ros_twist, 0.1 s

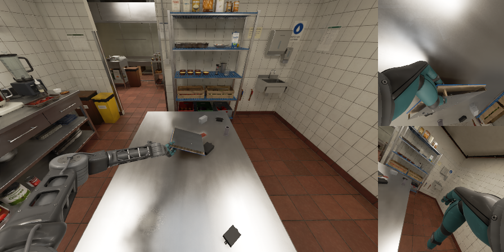R 556 -244 1107, 45 17 -88, 83 30 48, 96, tips 15 -12 123, 21 106 124, 4 106 126, -13 106 122. L 629 606 878, 96 26 -10, 11 -2 99, 14, tips 11 -24 124, 22 -50 126, 3 -55 129, -12 -57 121. Base. Head 43 35. Camera 223 60 1525, 59 56 -58, 69 -73 0

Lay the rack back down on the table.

right_twist: {linear: {x: 0.000, y: 0.000, z: 0.000}, angular: {x: 0.00, y: 0.00, z: 0.00}}
right_gripper: {position: 0.096}
right_thumb: {thumb_x: 0.000, thumb_y: 0.000, thumb_z: 0.000}
right_index: {index_x: 0.000, index_y: 0.000, index_z: 0.000}
right_middle: {middle_x: 0.000, middle_y: 0.000, middle_z: 0.000}
right_ring: {ring_x: 0.000, ring_y: 0.000, ring_z: 0.000}
left_twist: {linear: {x: 0.081, y: -0.101, z: -0.001}, angular: {x: -0.10, y: 0.00, z: -0.13}}
left_gripper: {position: 0.000}
left_thumb: {thumb_x: 0.000, thumb_y: 0.000, thumb_z: 0.000}
left_index: {index_x: 0.000, index_y: 0.000, index_z: 0.000}
left_middle: {middle_x: 0.000, middle_y: 0.000, middle_z: 0.000}
left_ring: {ring_x: 0.000, ring_y: 0.000, ring_z: 0.000}
cmd_vel: {linear: {x: -0.048, y: 0.047}, angular: {z: 0.07}}
head: {pan: 0.00, tilt: 0.00}
